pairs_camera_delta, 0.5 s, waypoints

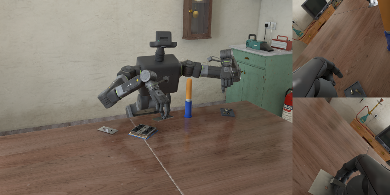R 92 93 1432, 6 97 25, 54 18 -82, 5, tips 15 36 125, 24 56 126, 7 57 125, -10 43 56, -22 42 51. L 471 -50 1684, 2 95 33, 19 -32 93, 30, tips 15 -16 124, 15 -77 126, 6 -44 74, -10 -40 66, -22 -40 60. Base. Camera 671, -2 -94 -33

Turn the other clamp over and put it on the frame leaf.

R: position x=-96 y=+5 z=+31 rotation rx=-2.2 ry=-17.2 rz=-7.9 grip=-5 thumb thumb_x=+2 thumb_y=+19 thumb_z=-7 index index_x=-3 index_y=-10 index_z=-4 middle middle_x=-1 middle_y=-7 middle_z=-3 ring ring_x=+0 ring_y=+0 ring_z=+0 little little_x=+1 little_y=-1 little_z=+1 | L: position x=+0 y=+0 z=+0 rotation rx=+0.2 ry=+0.9 rz=+0.1 grip=-1 thumb thumb_x=+0 thumb_y=+0 thumb_z=+0 index index_x=+0 index_y=+0 index_z=+0 middle middle_x=+0 middle_y=+0 middle_z=+0 ring ring_x=+0 ring_y=+0 ring_z=+0 little little_x=+0 little_y=+0 little_z=+0 | base forward=+0 left=+0 turn_left=+0.0
